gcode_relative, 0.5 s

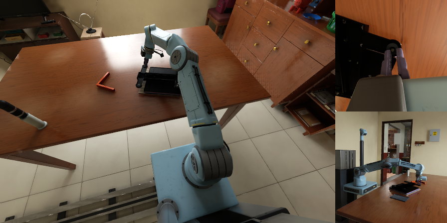R 754 136 68, -2 32 -95, 98 17 3, 11. Base. Camera 7 168 612, 52 -13 -84, -24 -97 0

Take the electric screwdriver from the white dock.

G91 G1 X-1.4 Y0.3 Z15.8
